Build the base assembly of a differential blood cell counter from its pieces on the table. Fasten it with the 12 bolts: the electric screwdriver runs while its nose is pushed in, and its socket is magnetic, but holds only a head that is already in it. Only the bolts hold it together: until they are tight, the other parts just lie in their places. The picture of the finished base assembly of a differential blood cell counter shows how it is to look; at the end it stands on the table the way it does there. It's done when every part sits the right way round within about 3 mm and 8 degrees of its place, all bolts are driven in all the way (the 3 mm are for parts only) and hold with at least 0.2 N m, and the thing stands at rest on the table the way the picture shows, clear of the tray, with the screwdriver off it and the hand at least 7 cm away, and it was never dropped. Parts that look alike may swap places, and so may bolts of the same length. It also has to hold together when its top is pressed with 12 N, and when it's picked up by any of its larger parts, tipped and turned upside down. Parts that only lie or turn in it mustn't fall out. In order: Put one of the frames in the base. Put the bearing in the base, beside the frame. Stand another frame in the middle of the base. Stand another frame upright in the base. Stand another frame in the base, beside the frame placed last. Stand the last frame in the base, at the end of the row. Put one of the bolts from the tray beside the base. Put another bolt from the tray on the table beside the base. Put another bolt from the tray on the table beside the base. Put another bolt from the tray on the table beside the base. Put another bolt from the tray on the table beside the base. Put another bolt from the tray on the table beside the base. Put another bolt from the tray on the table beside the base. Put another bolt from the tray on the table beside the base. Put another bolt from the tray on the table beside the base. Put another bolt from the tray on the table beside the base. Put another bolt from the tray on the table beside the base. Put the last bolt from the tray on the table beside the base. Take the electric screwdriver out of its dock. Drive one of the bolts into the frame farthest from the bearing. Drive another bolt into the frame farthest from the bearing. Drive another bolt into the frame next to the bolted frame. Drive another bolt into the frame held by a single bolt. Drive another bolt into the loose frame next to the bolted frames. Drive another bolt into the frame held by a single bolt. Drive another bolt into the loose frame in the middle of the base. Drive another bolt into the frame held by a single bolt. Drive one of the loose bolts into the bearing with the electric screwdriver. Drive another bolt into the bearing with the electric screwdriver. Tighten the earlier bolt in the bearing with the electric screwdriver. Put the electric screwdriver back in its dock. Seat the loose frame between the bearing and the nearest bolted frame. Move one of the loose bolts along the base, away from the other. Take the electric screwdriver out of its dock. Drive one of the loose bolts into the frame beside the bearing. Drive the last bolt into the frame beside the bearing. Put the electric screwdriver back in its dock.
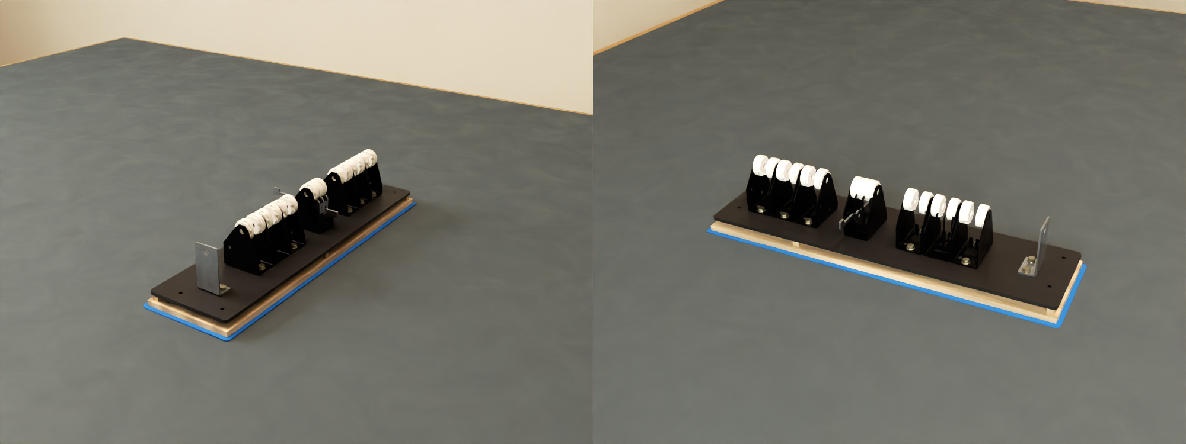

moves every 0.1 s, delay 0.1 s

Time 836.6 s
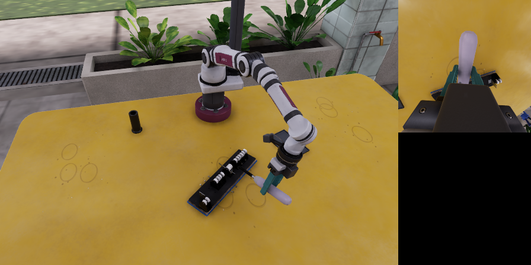C543 R554695390481598490421479443029

R513521497498486493500
R504524501498492496500
R499520503
R497512503
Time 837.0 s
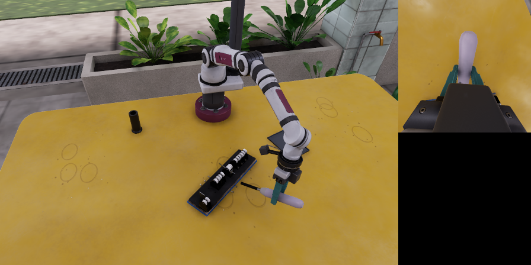C543 R559703389492599485431484429029

R498505501
hold
hold
hold
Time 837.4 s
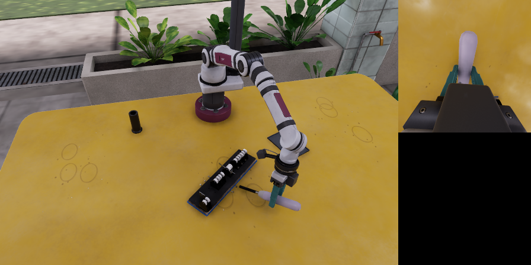C543 R559706389493599485431484429029

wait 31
R499500501
R496503501
R495504501
R496503501
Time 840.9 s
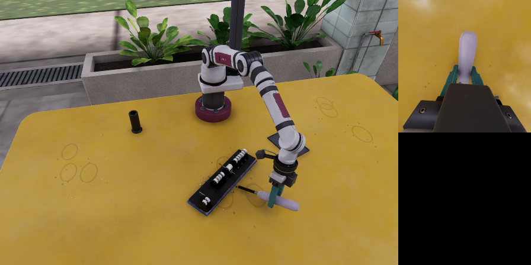C543 R558707390493599485431484429029

R497502501
R498501501
hold
R499500500
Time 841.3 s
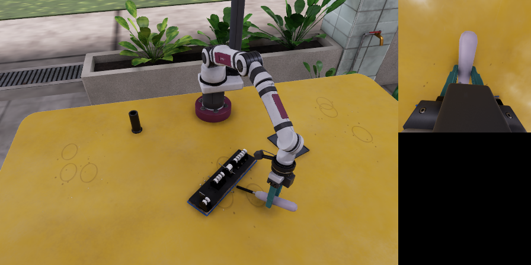C543 R556708390492599485431484429029

R499499500
R499499500
R499499501
R498499501
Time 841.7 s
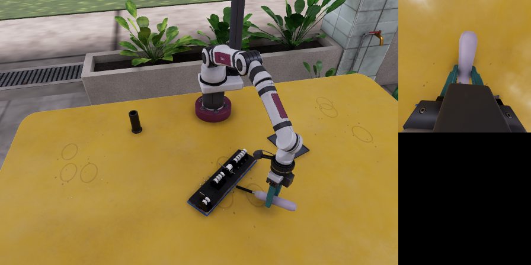C543 R556708390492599485431484429029

R498500501
hold
hold
R498501501
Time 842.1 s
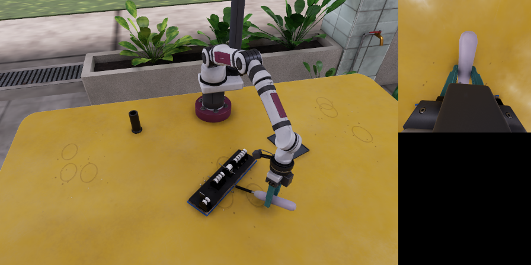C543 R556708390493599485431484429029

hold
R499500501
R501499499
R504498497
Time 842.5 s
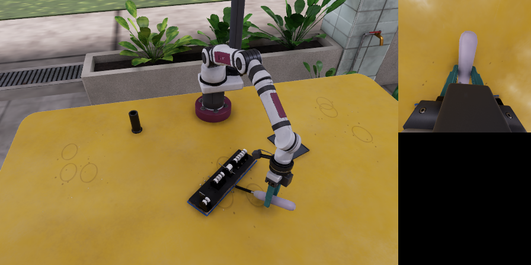C543 R555708391492599485431484429029

R506496495
R507496493
R507497494
hold
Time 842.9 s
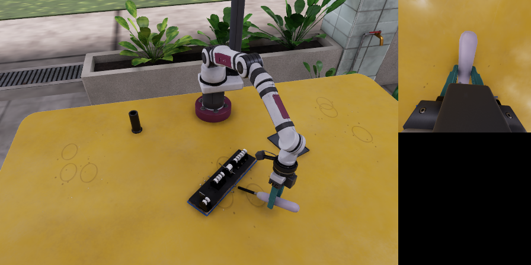C543 R558707388492599485431484429029

hold
hold
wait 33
R495494500500504499500
R487486499501510499500
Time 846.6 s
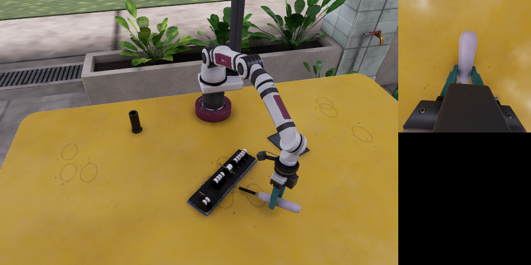C543 R558707388493599485430484430029

R478479500501516498500
R472474501501521498500
R466471503501525498500
R464472506501527498500
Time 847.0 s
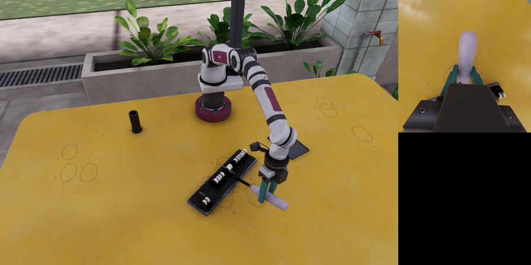C543 R548697388492599488414487451029

R463475507501528498500
R462479507502528498500
R462484509502528499500
R463489512502529499500
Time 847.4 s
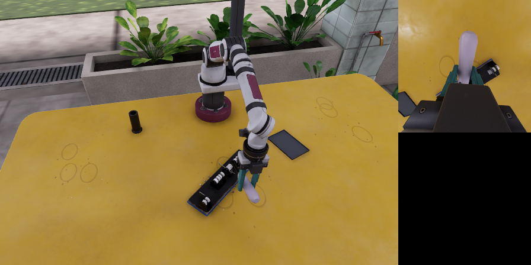C543 R529687391492599494400492496029

R465492514501529499500
R466494515501528499500
R466496515502528499500
R465497516502528500500
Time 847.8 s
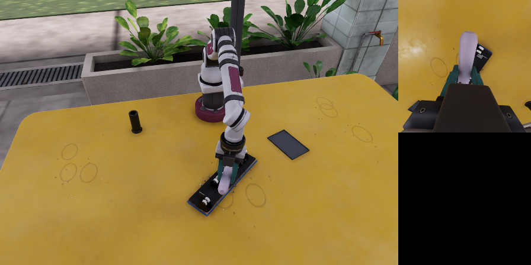C543 R516684396493600498406494533029

R465496518501528500500
R466496520502528500500
R469496521502528500500
R471496522502528500500
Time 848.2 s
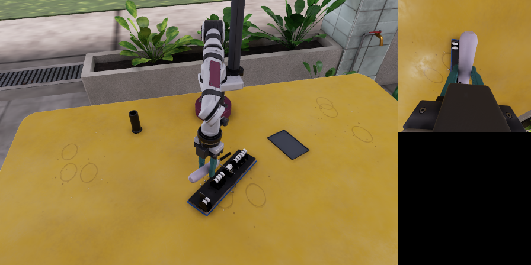C543 R501683404494600503428493569029

R473496523502528500500
R474496523502528500500
R475496523502528500500
R477497524503528501500
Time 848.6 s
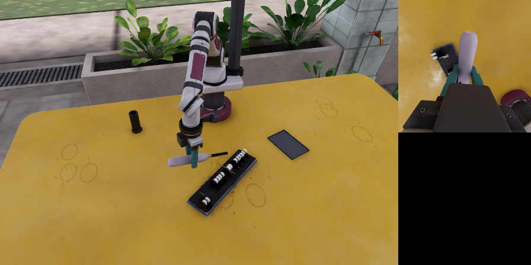C543 R489681414496600507462492592029

R479498525503528501500
R480499526502528501500
R481503527502528501500
R482507528503528501500
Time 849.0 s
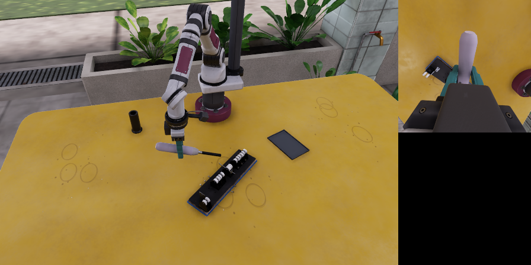C543 R479681427500599511510489599029

R483512528504528500500
R485517528503528500500
R488523528503528501500
R490527527503527502500
